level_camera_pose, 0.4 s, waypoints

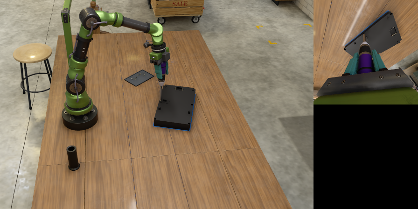R 55 939 1464, 16 98 -11, 60 -1 80, 39. Camera 1902, 2 61 79, 100 -3 0
R514735616516598489560499580039

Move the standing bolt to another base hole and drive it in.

R514735616516598489560499580000
